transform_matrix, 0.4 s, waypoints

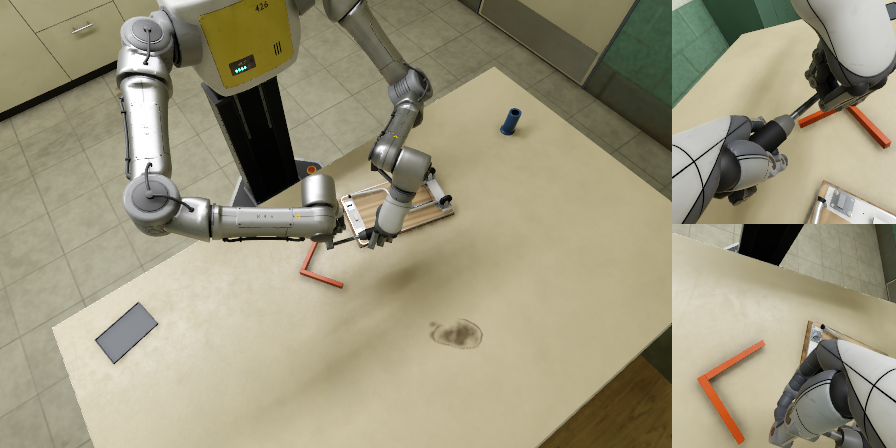R 579 -83 897, 49 -19 -85, -67 54 -51, 0, tips 19 45 123, 19 57 124, 7 47 74, -11 45 65. L 604 53 878, -27 2 -96, -62 76 19, 0, tips 25 -81 121, 25 -85 104, 6 -56 89, -13 -43 80. Base. Camera 1005 -299 1894, -42 23 -88, 56 83 -5
right matrix: -0.551 -0.674 0.491 0.579 -0.823 0.538 -0.185 -0.083 -0.139 -0.506 -0.851 0.897; gripper: 0.000; thumb: 0.019 0.045 0.123; index: 0.019 0.057 0.124; middle: 0.007 0.047 0.074; ring: -0.011 0.045 0.065
left matrix: -0.741 -0.617 -0.267 0.604 -0.645 0.764 0.023 0.053 0.190 0.189 -0.963 0.878; gripper: 0.000; thumb: 0.025 -0.081 0.121; index: 0.025 -0.085 0.104; middle: 0.006 -0.056 0.089; ring: -0.013 -0.043 0.080
base: 0.000 0.000 0.000

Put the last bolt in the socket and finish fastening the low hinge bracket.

right matrix: -0.558 -0.581 0.593 0.577 -0.811 0.531 -0.244 -0.084 -0.173 -0.617 -0.768 0.897; thumb: 0.019 0.048 0.122; index: 0.020 0.054 0.122
left matrix: -0.687 -0.607 -0.399 0.598 -0.684 0.726 0.074 0.055 0.245 0.324 -0.914 0.885; thumb: 0.028 -0.096 0.110; index: 0.024 -0.079 0.103; middle: 0.006 -0.056 0.086; ring: -0.013 -0.044 0.076
